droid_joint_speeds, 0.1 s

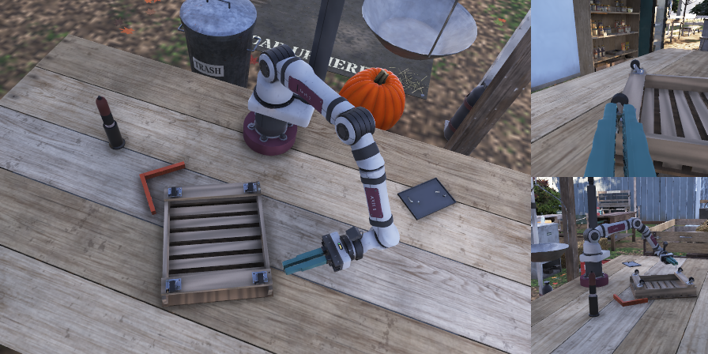R joints -52 75 68 -112 114 -68, 447 195 107, 61 -79 -12, -80 -60 -9, 6. Camera 806 200 986, -54 -13 -83, -33 94 7

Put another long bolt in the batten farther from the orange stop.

[0.17, 0.21, -0.22, -0.25, 0.12, -0.34, 0.99]
